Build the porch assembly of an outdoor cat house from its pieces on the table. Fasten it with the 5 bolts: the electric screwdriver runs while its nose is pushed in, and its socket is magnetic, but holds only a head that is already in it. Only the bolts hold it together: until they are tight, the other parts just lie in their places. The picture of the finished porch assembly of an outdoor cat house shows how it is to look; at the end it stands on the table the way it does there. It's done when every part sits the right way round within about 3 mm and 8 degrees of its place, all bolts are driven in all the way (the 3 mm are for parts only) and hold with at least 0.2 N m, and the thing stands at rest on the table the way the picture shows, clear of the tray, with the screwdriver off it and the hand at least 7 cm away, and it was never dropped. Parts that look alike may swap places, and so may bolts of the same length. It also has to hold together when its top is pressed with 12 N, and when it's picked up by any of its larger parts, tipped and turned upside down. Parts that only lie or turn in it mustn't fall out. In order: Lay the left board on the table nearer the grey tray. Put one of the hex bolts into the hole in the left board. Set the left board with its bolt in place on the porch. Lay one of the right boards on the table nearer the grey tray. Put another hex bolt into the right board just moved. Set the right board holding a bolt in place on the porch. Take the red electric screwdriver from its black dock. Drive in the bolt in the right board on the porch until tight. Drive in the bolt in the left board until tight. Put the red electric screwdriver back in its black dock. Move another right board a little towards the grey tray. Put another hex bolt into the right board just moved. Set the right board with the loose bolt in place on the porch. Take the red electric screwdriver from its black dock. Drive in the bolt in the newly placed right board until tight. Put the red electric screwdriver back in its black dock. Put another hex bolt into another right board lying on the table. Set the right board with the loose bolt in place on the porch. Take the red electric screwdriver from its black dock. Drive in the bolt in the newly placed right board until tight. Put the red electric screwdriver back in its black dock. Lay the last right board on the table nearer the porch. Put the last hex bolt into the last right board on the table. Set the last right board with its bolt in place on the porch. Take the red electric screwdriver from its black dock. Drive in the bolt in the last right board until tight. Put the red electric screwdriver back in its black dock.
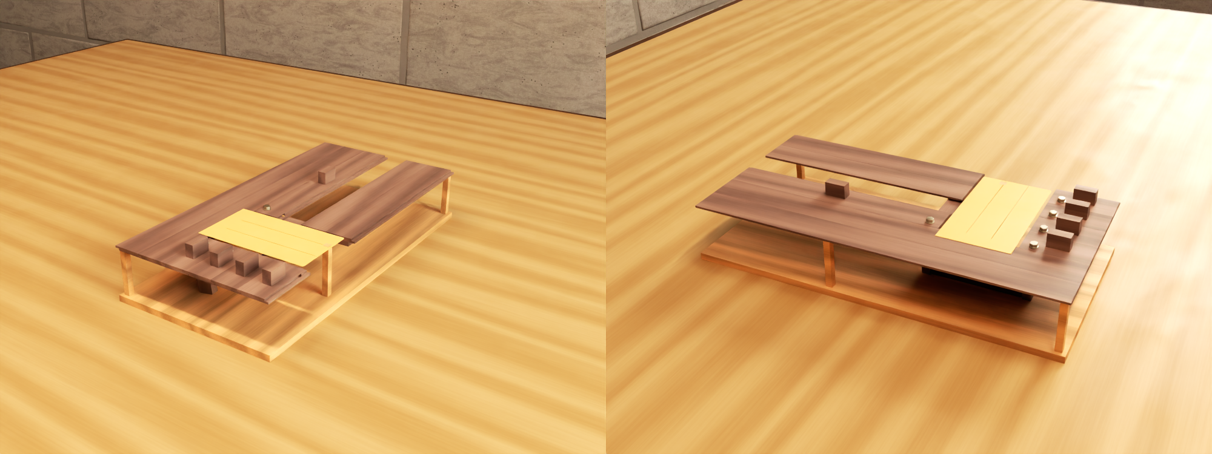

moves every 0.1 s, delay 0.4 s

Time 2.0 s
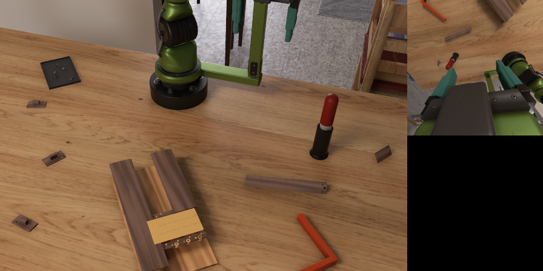C542 R528620459500600500404500529094e486580522

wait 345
R501503499500501500500
R501507498499504500460
R503516496499508500460
R505524495498513500460
R506534492497518500500
R507540490497521500460
R509544490497523499461
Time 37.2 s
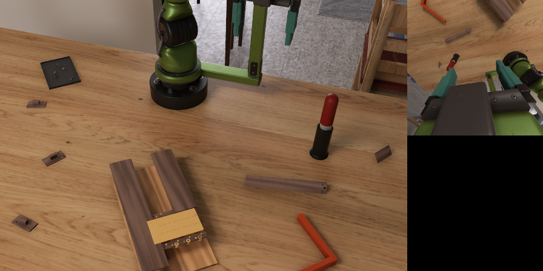C542 R528623458500600499406500535094e486580522

R510545490496524499500
R509545490495524498500
R508544491496524498500
R508544491496524498500
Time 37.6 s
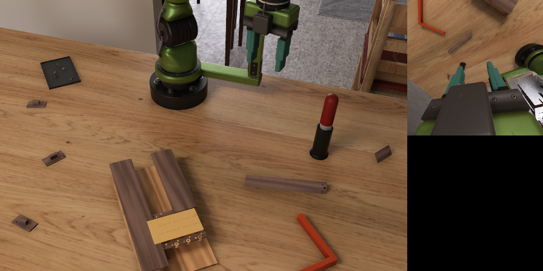C542 R531637455499600496418501558054e486581521

R508545490496524498500
R508545490496524497500
R508545490496524497500
R509546490495523497500
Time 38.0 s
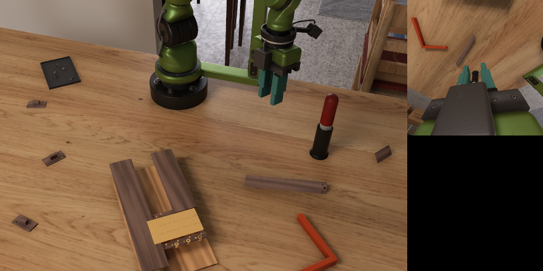C542 R535657451499600491444507583027e489581517

R509545490495523496500e514511477
R508542491496521496500
R506539491497519497500
R505532494497514498500
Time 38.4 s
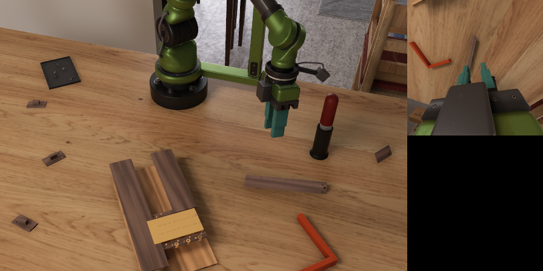C542 R538677446498599486477514596027e495584510

R502524495498508498500e508509487
R501515497499504499500
R500508498e499503492
R500503499
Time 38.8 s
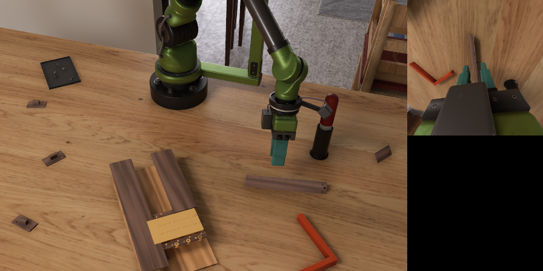C542 R541695442497598481506519598027e503589501

hold
hold
hold
hold
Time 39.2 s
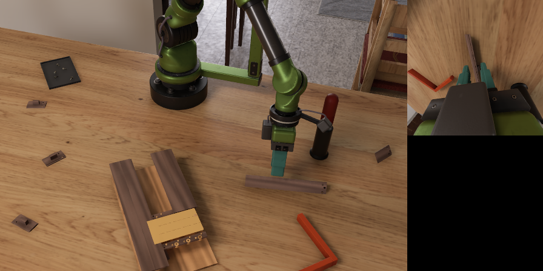C542 R542701441497598480512520597027e505593496

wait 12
R500500500500500500490
R500502500
R500505499
R500508498
R500511497
R499512498500499500500
R499511498
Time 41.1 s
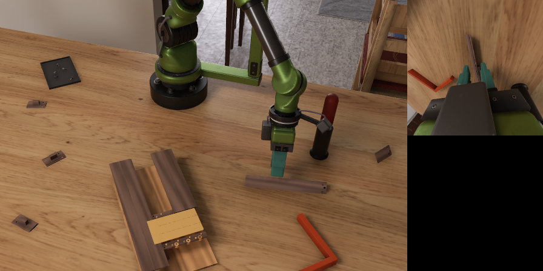C542 R542701441497598480512520597027e505593496

R499509498
R500507499
hold
R500501500
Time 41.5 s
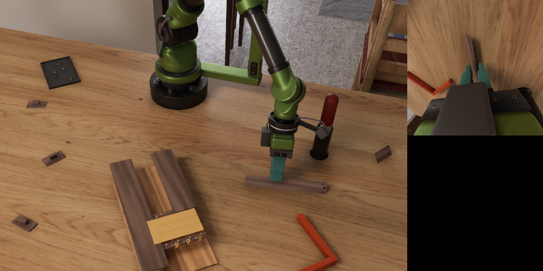C542 R542706440497598480511520597017e507595493

R500500499500500500483
hold
hold
hold
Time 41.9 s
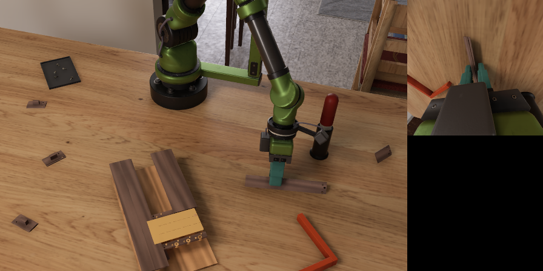C542 R541708440497598480511520597017e508596492

hold
hold
hold
hold
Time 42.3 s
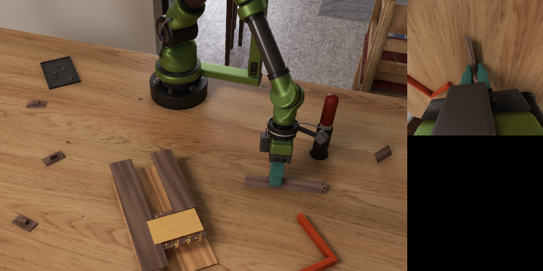C542 R541708439497598479511521597006e507596492

hold
hold
R500502503
hold
R500501502501500500500
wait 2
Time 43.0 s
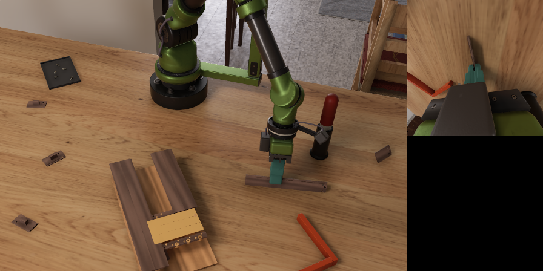C542 R541707439497598479511521597002e508596493

hold
hold
hold
hold
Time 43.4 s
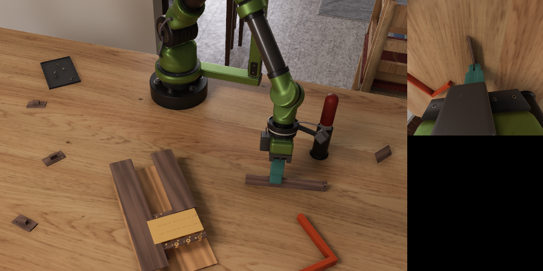C542 R541707439497598479511521597002e507596493

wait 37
R500500501
R500499501
R500497501
R500493500
R499489500
R493487502501499501500
R486485505504498504500
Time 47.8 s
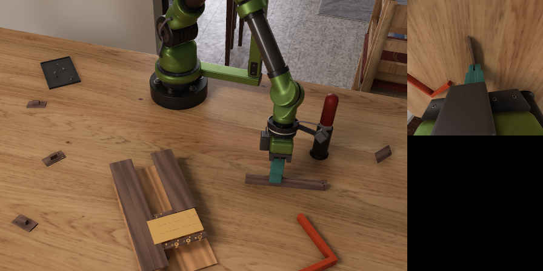C542 R541707440497598480511520597002e507596493

R474484509507497507500
R463483513509496510500
R455483517511494511500
R452483519513494511500
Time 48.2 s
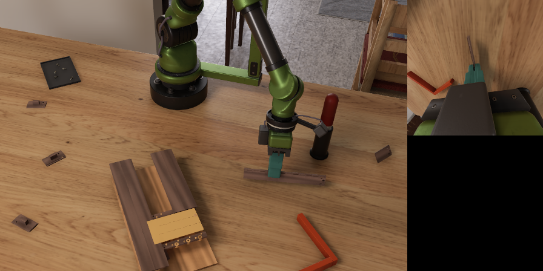C542 R538702441495598482509518598002e504593495

R451484520514494509500
R450486520515494508500
R450488520516493507500
R450490520516493505500
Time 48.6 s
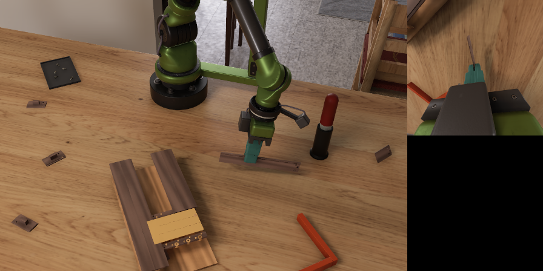C542 R521694448482598496500504600002e497588500

R450494520515494503500
R450497520515494501500
R450499520514494499500
R450500520512494498500
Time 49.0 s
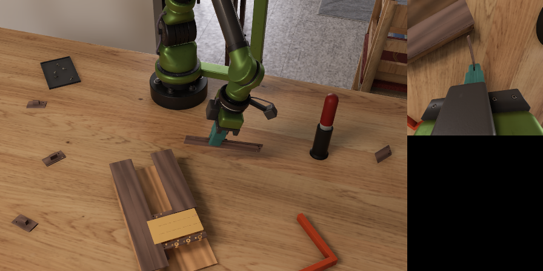C542 R502689455473595513491484598002e492586502

R451500520511494498500
R451500519510493497500
R451500519508493496500
R451500519507494496500
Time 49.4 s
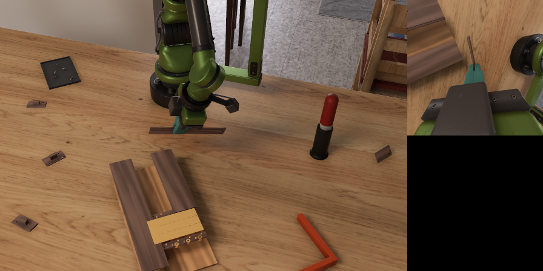C542 R480688464471591530483464592002e486585504

R450500518506493497500
R450501518505493497500
R451502517504493498500
R451503518503492499500
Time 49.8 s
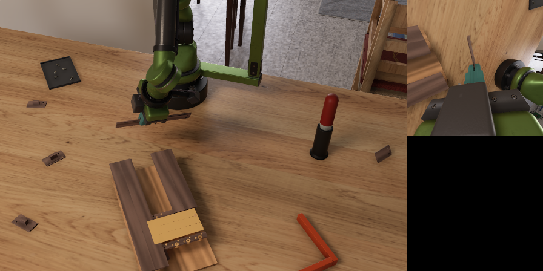C542 R457688473473587540471453583002e479584506

R451505518503492500500
R451508517503492500500
R451511516503492501500
R452514516504492502500
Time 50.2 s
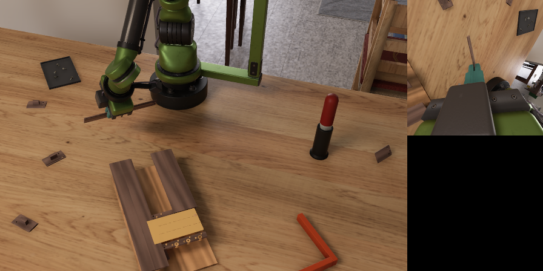C542 R438689479472586543462449577002e475584506

R453516516504492503500
R453516516505492504500
R457516514505493504500
R462517511505494503500
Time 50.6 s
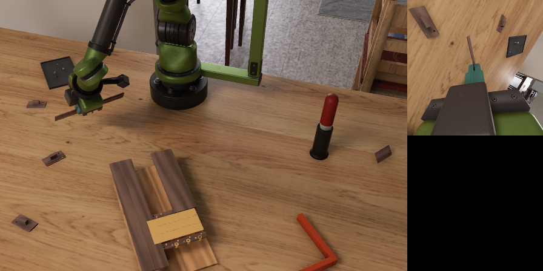C542 R414693488466583544452445568002e468587500

R473516508503496503500
R484515504502497502500e487512489
R493514501
R498512500
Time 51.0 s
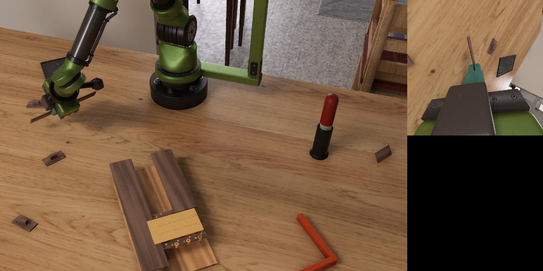C542 R397700494459579546449438560002e462592494

R500509499
R500505499
R500502499
hold
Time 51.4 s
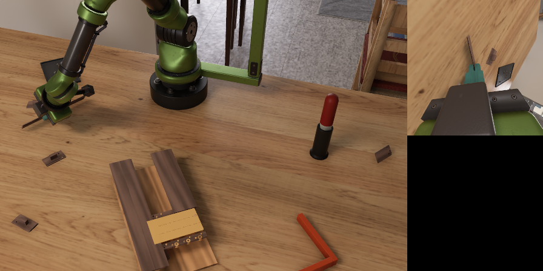C542 R391706496456576547448435556002e456597488

hold
hold
hold
hold
hold
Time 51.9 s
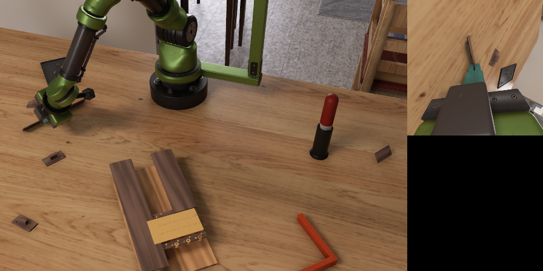C542 R391708496456576547448436556002e455599486

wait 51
R500500500500500500515
R500500500500500500510
hold
hold
hold
R500500499
R501500498
R503501497
R504501496
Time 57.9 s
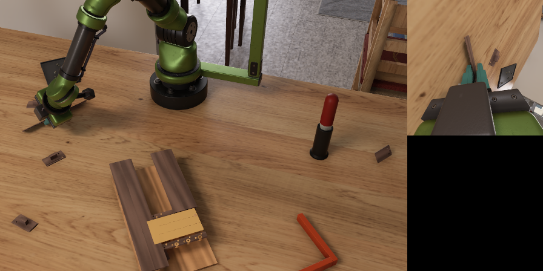C542 R391708496456576547448436556012e455599486

R505501494
R506500493
R507497493
R506493494499501500500
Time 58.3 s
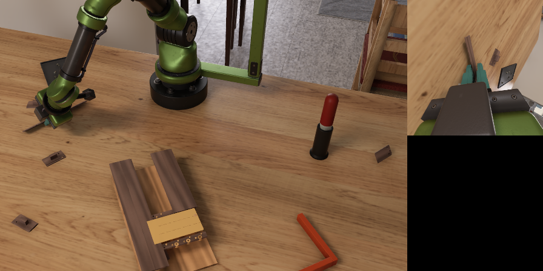C542 R391708495456576547448436556012e455599486

R504489496498503501500
R501486499497506502512
R497484503494512504500
R493484507491517506500
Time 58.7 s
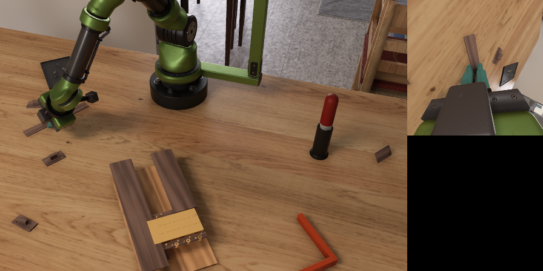C542 R394707492456577547448436556012e457598486

R490485510489522508500
R488487513488525509500
R488488514487526509500
R489488514487526509500
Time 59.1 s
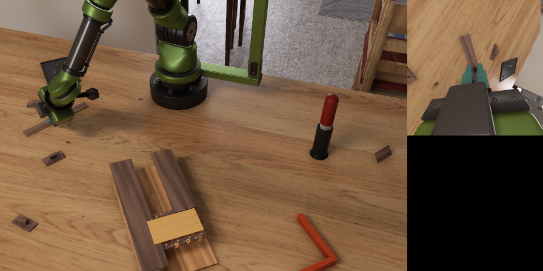C542 R395702492458578547456437564014e458595490

R489489514488527509500
R489489514488527509500
R490490515489527509500
R491492516489527509500
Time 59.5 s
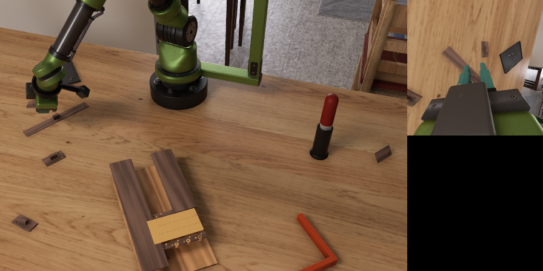C542 R390696497465581546490448585024e457592494

R491495515489527508500
R491496516490528508500
R492498516490528508500
R493499516491528508500
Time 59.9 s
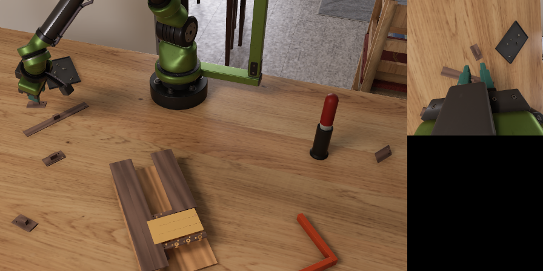C542 R385691504473586544537467587024e456591499

R493499517491528508500
R493499517491528508500
R494499517492529508500
R495500517492529508500
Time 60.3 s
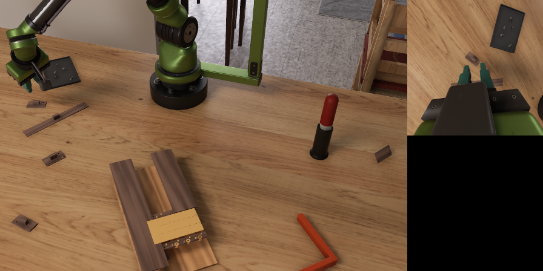C542 R382690510479589540569484571024e453591501

R495500518492529507500
R496500518493529507500
R497500518493529507500
R497500518493530507500
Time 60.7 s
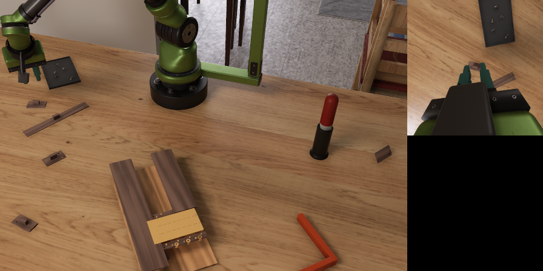C542 R378689518485592536595503530024e450592502

R497500519493530506500
R497501519494530506500e491502507
R498501519494530506500
R499501519494530505500
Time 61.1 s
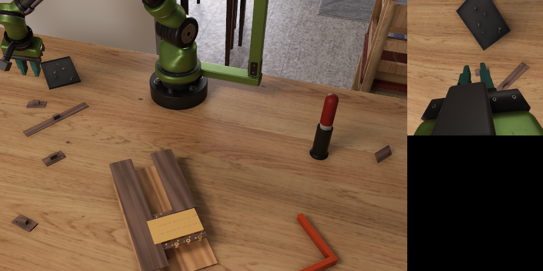C542 R377689526490595530598515486024e447593503

R500500519494530505500
R501501519494530505500
R501503520495530504500
R501504519495530504500
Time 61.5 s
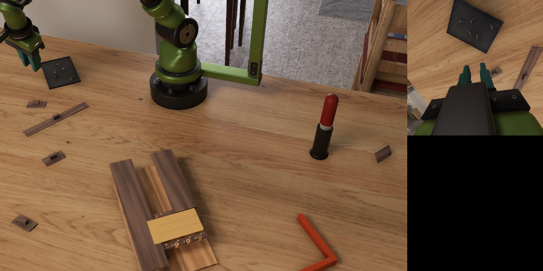C542 R376690533494597525583519448024e444593505

R501506519495530504500
R502508519495529503500
R503510519496529503500
R504510519496530503500
